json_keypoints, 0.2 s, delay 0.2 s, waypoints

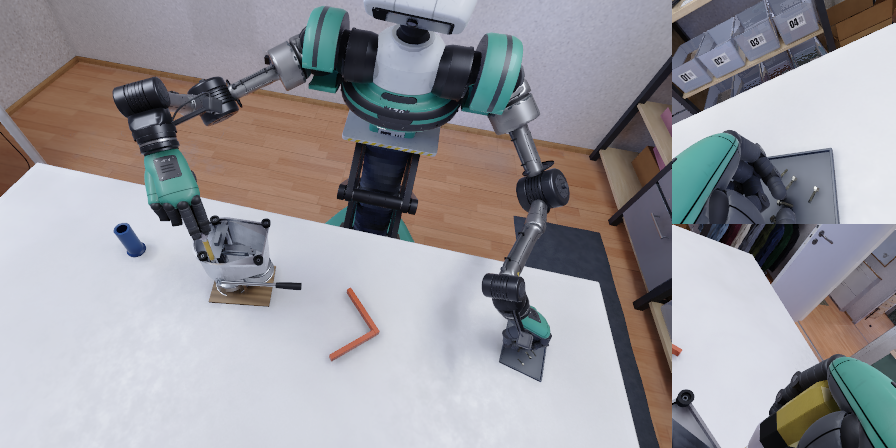R 591 -307 318, 12 7 -99, 77 62 14, 26, tips 15 23 124, 24 65 125, 6 64 125, -10 43 56, -22 42 51. L 553 389 31, 19 3 -98, 17 -98 0, 1, tips 18 -35 106, 18 -59 108, 7 -43 74, -10 -40 66, -21 -39 60. Base. Camera 925 -6 851, -60 -9 -80, -22 97 5
{"right": {"points": [576.9, -315.9, 437.2, 573.0, -321.4, 315.2, 608.7, -292.9, 321.5], "thumb": [15.0, 23.4, 124.3], "index": [23.5, 64.8, 125.4], "middle": [6.5, 64.3, 125.3], "ring": [-9.7, 43.4, 55.5], "little": [-21.6, 41.8, 50.6]}, "left": {"points": [529.7, 385.5, 148.7, 554.5, 378.5, 31.0, 550.8, 399.4, 30.9], "thumb": [17.7, -34.9, 106.1], "index": [18.2, -59.2, 107.7], "middle": [6.6, -43.2, 74.4], "ring": [-9.8, -39.9, 65.9], "little": [-20.9, -39.0, 59.6]}, "base": [0.0, 0.0, 0.000]}

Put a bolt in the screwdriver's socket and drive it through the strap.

{"right": {"points": [576.6, -317.2, 432.7, 578.1, -317.7, 311.7, 602.6, -298.3, 316.0], "thumb": [17.4, 51.4, 115.3], "index": [21.3, 49.6, 119.6], "middle": [6.3, 52.4, 120.2], "ring": [-9.8, 43.7, 55.5], "little": [-21.3, 41.8, 50.5]}, "left": {"points": [529.5, 385.7, 148.7, 554.4, 378.7, 31.1, 550.7, 399.6, 30.9], "thumb": [17.0, -34.9, 106.1], "index": [18.0, -59.0, 107.6], "middle": [6.6, -43.3, 74.6], "ring": [-10.4, -40.0, 65.3], "little": [-20.6, -38.9, 59.6]}, "base": [0.0, 0.3, 0.000]}
